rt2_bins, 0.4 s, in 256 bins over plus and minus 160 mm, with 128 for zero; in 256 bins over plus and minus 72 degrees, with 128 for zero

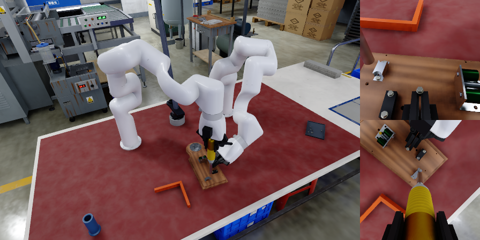R 506 -51 239, 1 1 -100, 81 58 1, 34. L 449 9 40, 0 -88 -47, -100 0 0, 2. Camera 1057 -404 858, -74 30 -60, 41 91 -6

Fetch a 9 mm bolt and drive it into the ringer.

0 128 128 128 128 128 128 196 129 129 136 128 128 128 255
